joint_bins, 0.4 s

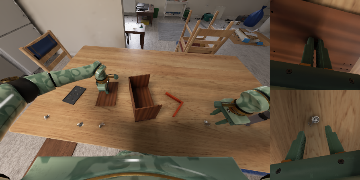R joints 100 94 -118 123 -128 80 -84, 317 -438 81, 0 1 -100, 100 4 1, 40. L joints 77 34 -90 81 -132 89 -67, 532 200 27, 0 0 -100, -100 0 0, 7. Torso joints 299. Base. Head 0 54. Camera 155 0 565, 59 0 -81, 0 -100 0

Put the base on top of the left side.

128 128 128 128 128 128 128 93 146 134 128 143 133 145 127 0 128 128 128 128 128 128
